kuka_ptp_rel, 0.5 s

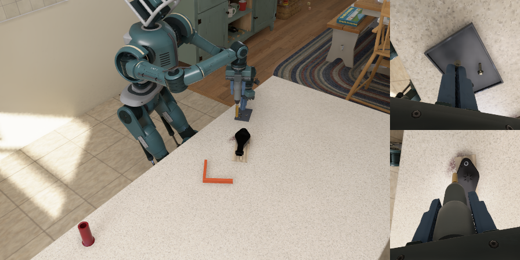R joints 96 22 -80 75 -87 103 -54, 529 -99 277, 0 1 -100, 95 32 0, 38. L joints 48 25 -52 87 -121 99 99, 480 127 35, -7 -12 -99, 80 -60 1, 3. Torso joints 366. Base. Camera 1042 -1500 1199, -37 70 -61, 90 44 -4

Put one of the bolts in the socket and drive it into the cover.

R: PTP_REL {A1 2.04, A2 -0.22, A3 -1.97, A4 0.02, A5 2.22, A6 -0.74, A7 0.51}
R: GRIP(28.0)
L: PTP_REL {A1 -0.38, A2 2.07, A3 1.22, A4 6.60, A5 2.18, A6 -5.63, A7 -12.22}
L: GRIP(0.3)
SET_torso({t1 -5.2})
